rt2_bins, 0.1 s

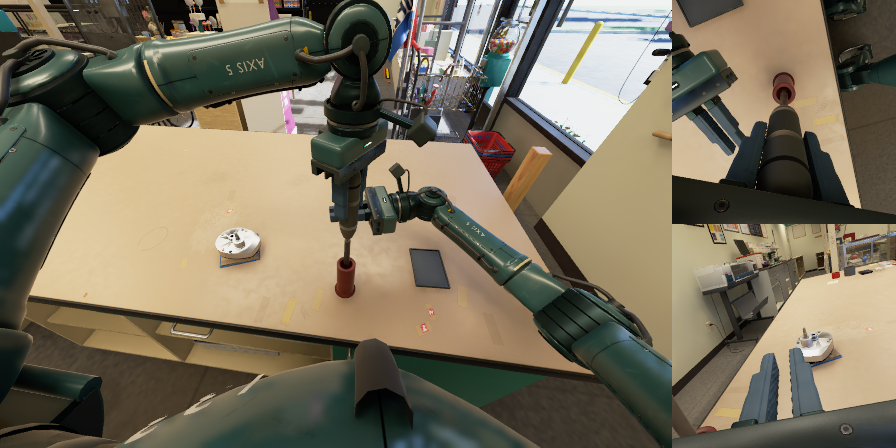R 497 66 149, -22 97 -6, 97 22 0, 12. L 408 31 251, -1 0 -100, -87 50 1, 32. Base. Camera 111 11 490, 72 10 -69, 14 -99 0

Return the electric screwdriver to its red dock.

0 128 128 128 128 128 128 227 128 128 119 128 128 128 255 128 128 128
